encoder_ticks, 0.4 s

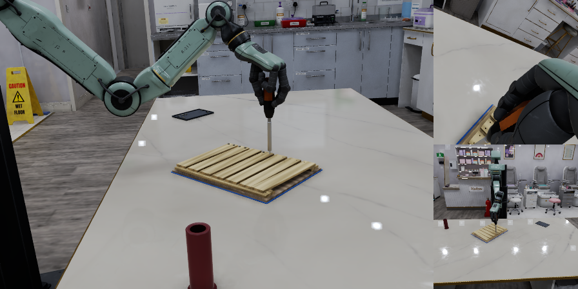R joints -18 37 95 -20 -97 26, 740 165 180, 4 2 -100, 96 -27 3, 18, tips 19 36 148, 31 70 149, 6 76 150, -13 52 68. Torso joints 551. Base. Camera 870 -999 445, -23 92 -32, 97 22 -5
1839,2474,3124,1825,941,2341,18,19,36,148,31,70,149,6,76,150,-13,52,68,551,0,0,2048

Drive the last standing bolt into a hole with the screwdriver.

1840,2467,3120,1826,950,2343,3,22,74,132,28,54,143,6,54,139,-13,52,68,551,0,0,2048
